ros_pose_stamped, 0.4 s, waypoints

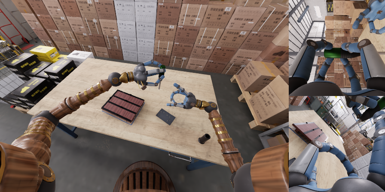R 613 -196 234, 34 94 3, 93 -35 8, 0, tips 0 -5 161, 128 0 170, 0 6 161, -128 0 171. L 647 -105 431, 28 -96 -2, -69 -19 -70, 42, tips 0 32 177, 32 1 177, -1 -29 177, -30 -1 177. Base. Head 0 50. Camera 113 -1 835, 64 0 -77, 0 -100 0
right_pose: {position: {x: 0.6133, y: -0.1956, z: 0.2337}, orientation: {x: -0.553, y: -0.421, z: -0.605, w: 0.387}}
right_gripper: {position: 0.0000}
right_thumb: {thumb_x: 0.0000, thumb_y: -0.0049, thumb_z: 0.1608}
right_index: {index_x: 0.1284, index_y: -0.0001, index_z: 0.1704}
right_middle: {middle_x: 0.0001, middle_y: 0.0059, middle_z: 0.1606}
right_ring: {ring_x: -0.1276, ring_y: 0.0000, ring_z: 0.1705}
left_pose: {position: {x: 0.6471, y: -0.1053, z: 0.4309}, orientation: {x: 0.368, y: -0.611, z: 0.677, w: 0.179}}
left_gripper: {position: 0.0419}
left_thumb: {thumb_x: 0.0000, thumb_y: 0.0322, thumb_z: 0.1769}
left_index: {index_x: 0.0317, index_y: 0.0013, index_z: 0.1772}
left_middle: {middle_x: -0.0013, middle_y: -0.0293, middle_z: 0.1771}
left_ring: {ring_x: -0.0301, ring_y: -0.0012, ring_z: 0.1771}
base: {forward: 0.0000, left: 0.0000, turn_left: 0.000}
head: {pan: 0.001, tilt: 0.874}

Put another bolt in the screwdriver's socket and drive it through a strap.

right_pose: {position: {x: 0.6079, y: -0.2261, z: 0.1784}, orientation: {x: -0.607, y: -0.587, z: -0.480, w: 0.236}}
right_gripper: {position: 0.0004}
right_thumb: {thumb_x: 0.0000, thumb_y: -0.0047, thumb_z: 0.1584}
right_index: {index_x: 0.1358, index_y: -0.0001, index_z: 0.1661}
right_middle: {middle_x: 0.0001, middle_y: 0.0020, middle_z: 0.1562}
right_ring: {ring_x: -0.1344, ring_y: 0.0000, ring_z: 0.1666}
left_pose: {position: {x: 0.6843, y: -0.0333, z: 0.3962}, orientation: {x: 0.362, y: -0.614, z: 0.676, w: 0.185}}
left_gripper: {position: 0.0280}
left_thumb: {thumb_x: -0.0030, thumb_y: 0.0095, thumb_z: 0.1650}
left_index: {index_x: 0.0000, index_y: -0.0178, index_z: 0.1573}
left_middle: {middle_x: 0.0177, middle_y: 0.0027, middle_z: 0.1561}
left_ring: {ring_x: 0.0017, ring_y: 0.0179, ring_z: 0.1567}
head: {pan: -0.002, tilt: 0.875}
